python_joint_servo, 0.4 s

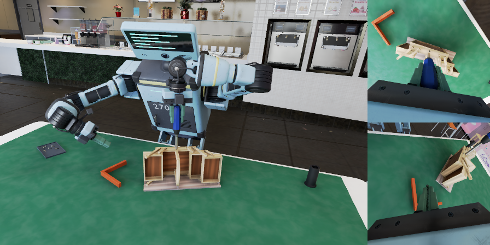R joints 99 42 -64 87 123 -89 52, 493 -145 897, -40 66 -63, 29 75 60, 2. L joints 148 38 -93 114 115 -95 106, 426 147 1032, 0 0 -100, -50 87 0, 28. Torso joints 346. Base. Camera 1278 437 1386, -89 -27 -38, -31 95 3
right.servo_j([1.723, 0.738, -1.114, 1.521, 2.144, -1.558, 0.913])
right.gripper.move(0.002)
left.servo_j([2.587, 0.670, -1.614, 1.982, 2.008, -1.651, 1.845])
left.gripper.move(0.028)
torso.move(0.346)
base.move(0.000, 0.000, 0.000)

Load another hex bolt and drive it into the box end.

right.servo_j([1.741, 0.552, -1.161, 1.384, 2.320, -1.440, 1.383])
right.gripper.move(0.000)
left.servo_j([2.581, 0.673, -1.617, 1.987, 2.004, -1.644, 1.844])
left.gripper.move(0.000)
torso.move(0.345)
